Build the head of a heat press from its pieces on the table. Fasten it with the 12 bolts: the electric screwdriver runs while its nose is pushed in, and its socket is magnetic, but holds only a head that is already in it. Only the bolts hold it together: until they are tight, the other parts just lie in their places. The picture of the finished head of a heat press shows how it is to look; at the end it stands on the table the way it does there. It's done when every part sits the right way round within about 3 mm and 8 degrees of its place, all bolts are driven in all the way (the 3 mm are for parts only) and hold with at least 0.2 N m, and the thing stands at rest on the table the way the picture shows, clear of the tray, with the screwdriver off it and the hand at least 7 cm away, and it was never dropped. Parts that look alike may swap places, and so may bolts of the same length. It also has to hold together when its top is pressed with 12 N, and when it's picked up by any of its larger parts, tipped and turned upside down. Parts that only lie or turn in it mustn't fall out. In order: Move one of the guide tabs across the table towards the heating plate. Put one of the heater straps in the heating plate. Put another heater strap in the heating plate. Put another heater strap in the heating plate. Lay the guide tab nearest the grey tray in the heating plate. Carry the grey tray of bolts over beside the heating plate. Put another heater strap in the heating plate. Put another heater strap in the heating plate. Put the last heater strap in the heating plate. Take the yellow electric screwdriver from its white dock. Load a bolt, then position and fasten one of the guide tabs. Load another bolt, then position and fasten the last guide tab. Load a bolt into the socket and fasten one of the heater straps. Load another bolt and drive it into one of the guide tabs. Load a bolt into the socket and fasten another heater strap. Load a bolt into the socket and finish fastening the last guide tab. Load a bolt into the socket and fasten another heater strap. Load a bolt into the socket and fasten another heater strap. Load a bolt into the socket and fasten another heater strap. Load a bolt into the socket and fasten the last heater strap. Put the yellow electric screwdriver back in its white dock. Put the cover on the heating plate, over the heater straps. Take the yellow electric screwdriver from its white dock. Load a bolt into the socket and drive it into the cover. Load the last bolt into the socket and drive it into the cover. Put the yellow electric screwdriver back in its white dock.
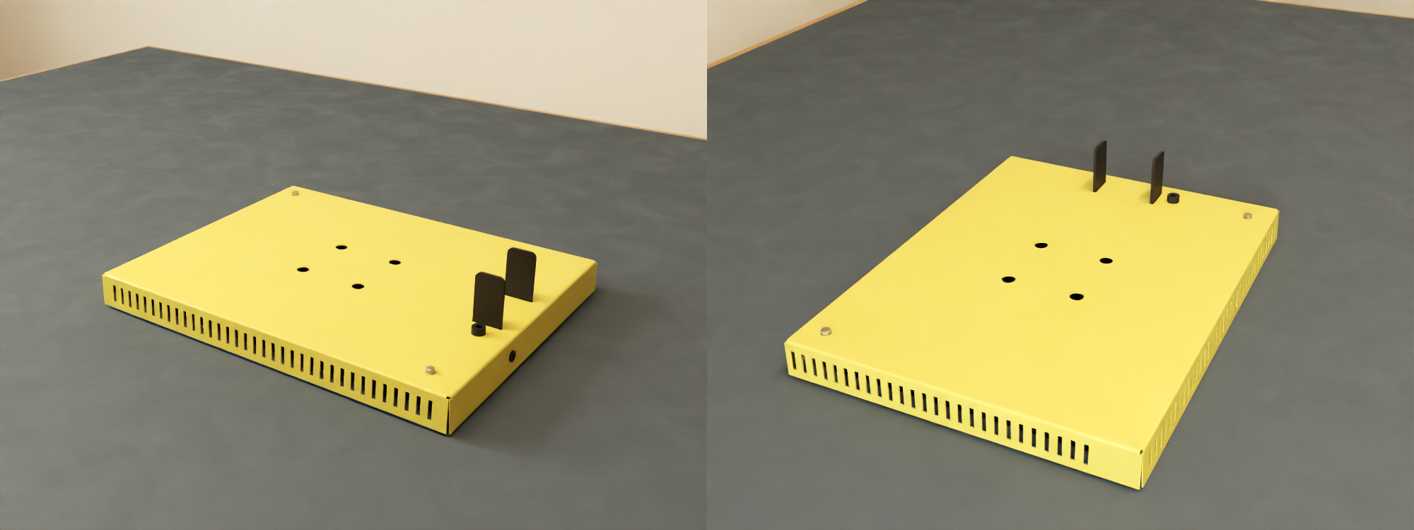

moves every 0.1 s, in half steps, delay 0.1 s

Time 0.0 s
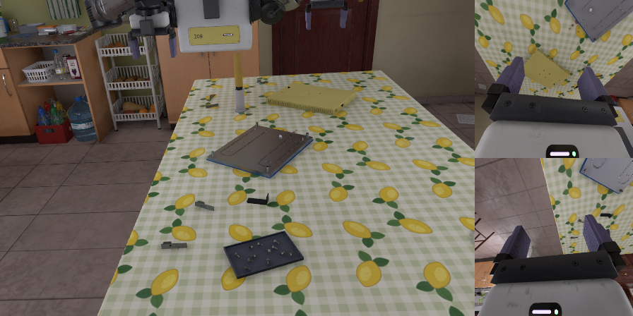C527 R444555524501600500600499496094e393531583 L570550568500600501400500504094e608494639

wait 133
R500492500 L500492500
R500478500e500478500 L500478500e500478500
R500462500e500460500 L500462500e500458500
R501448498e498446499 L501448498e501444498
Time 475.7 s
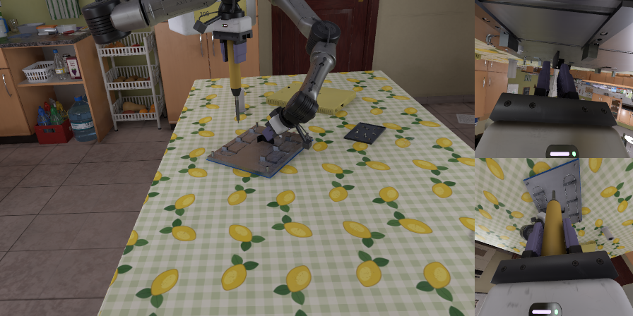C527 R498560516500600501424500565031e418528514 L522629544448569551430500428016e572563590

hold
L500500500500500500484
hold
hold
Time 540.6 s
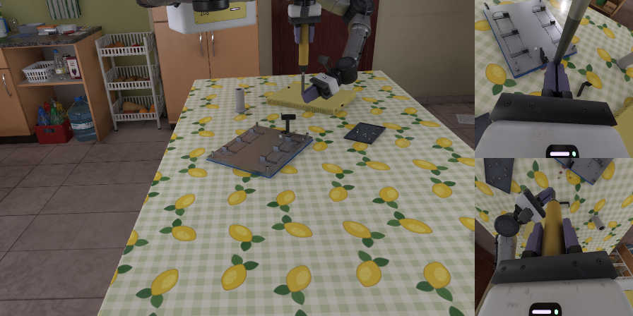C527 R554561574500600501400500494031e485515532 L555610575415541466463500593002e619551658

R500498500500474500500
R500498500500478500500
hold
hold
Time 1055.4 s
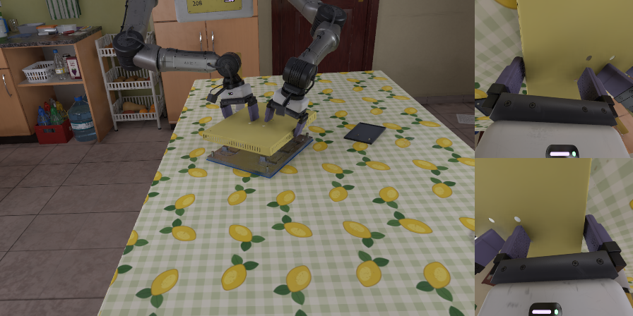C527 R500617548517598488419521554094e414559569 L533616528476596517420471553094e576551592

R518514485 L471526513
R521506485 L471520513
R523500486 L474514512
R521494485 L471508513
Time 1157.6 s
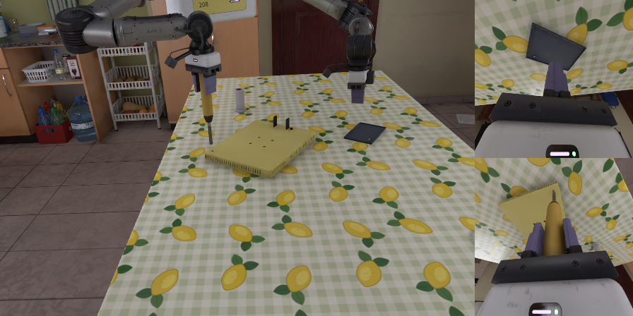C527 R475582524499600500425499566031e394534523 L599612558508600500536497593000e611555640

R487446452500518500500 L552572441494468487500
R485430440500524500500e489460495 L543566449496472488500
R484428437500524500500 L534556460496478491500
R488434443498520499500 L525550471497486493500
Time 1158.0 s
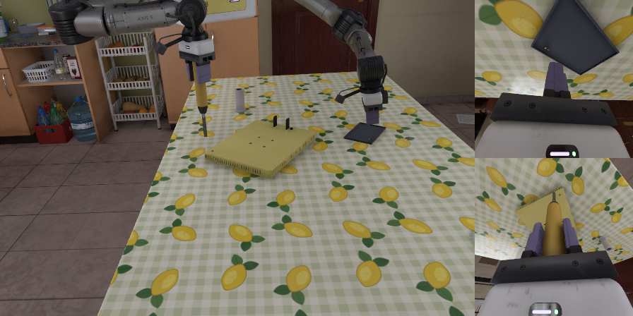C527 R473572515499600501433499574031e392528522 L609624548515599499517498599000e603560628

R492452460498516499500 L517538484498492496500
R494468475500510500500 L506524494
R497484486500506500500 L501512498
L500504500498500499500
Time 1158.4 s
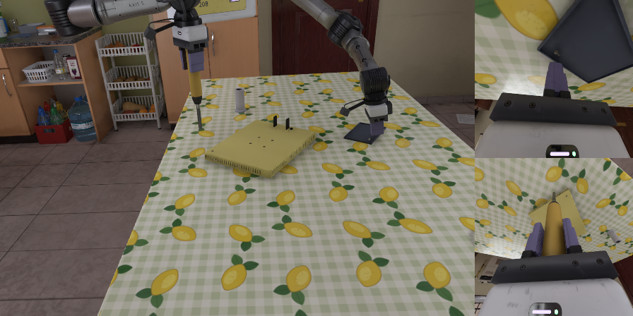C527 R471561506499600501443499582031e392523522 L612633544518598499509499600000e599562622

hold
hold
hold
hold
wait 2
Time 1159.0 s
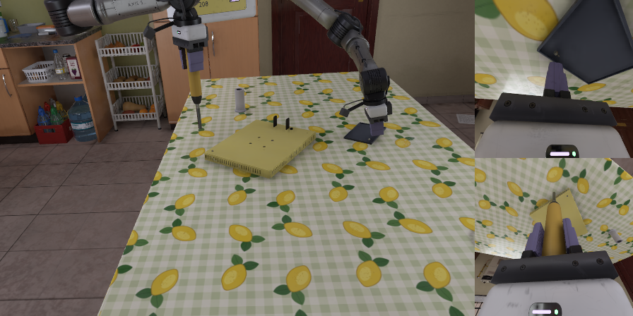C527 R471561505500600500443499582031e392523522 L612633544518598498509500600000e598563623

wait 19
L500504500
L503510499
L501514498
L501512498
L500508500
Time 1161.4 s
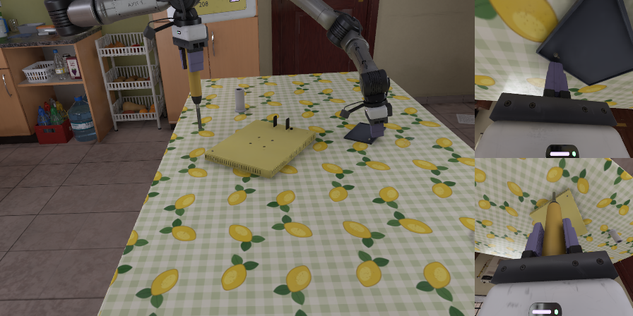C527 R471561505500600501443499582031e392523522 L612635544518598499509500600000e598563622

L500506500
L498504499
L496502500
L491500499
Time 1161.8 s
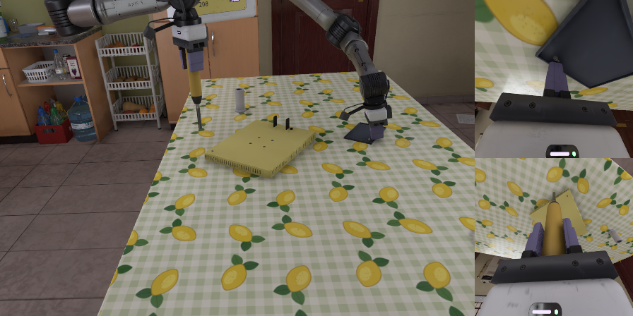C527 R471561505500600501443499582031e392523522 L612636544518598498509500600000e597564622

L490500501
L487500502
L487500502
L486500501
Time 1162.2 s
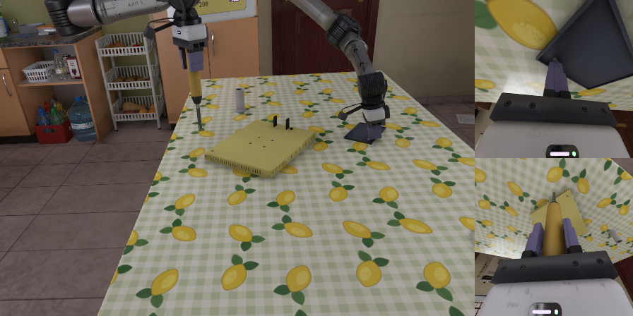C527 R471561505500600500443499582031e392523522 L611636544518598498509500600000e597564622

L486502501
L486502501
L487502502
L487502502
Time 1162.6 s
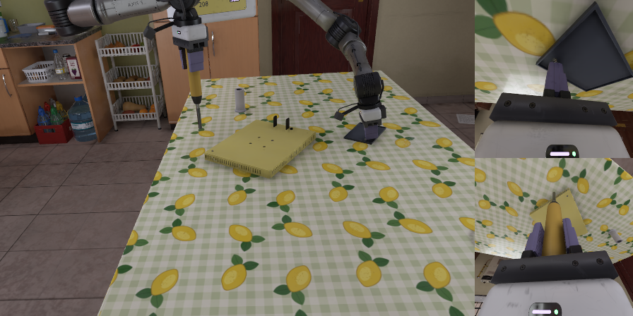C527 R471561505500600500443499582031e392523522 L608636544518598498509500600000e597565623

L490502501
L495500501
L500496500500500500540
L503490499
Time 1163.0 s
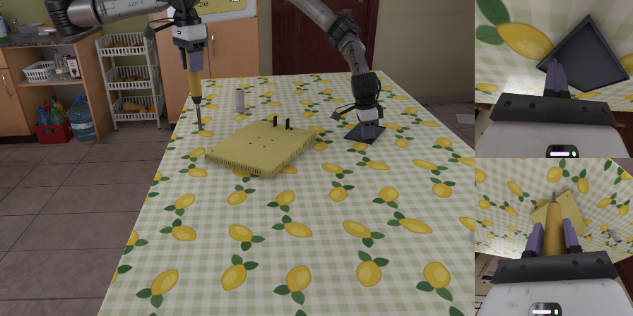C527 R471561505500600500443499582031e392523522 L606636544518598498509500600000e597565623

L499482497
L498476499
L498474499
L500474500
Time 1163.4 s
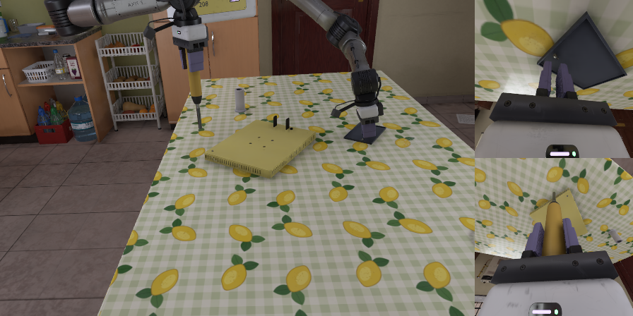C527 R471561505500600501443499582031e392523522 L606633544518598498509500600017e598564624

L500476500
L501478498
L501482498
L501488498
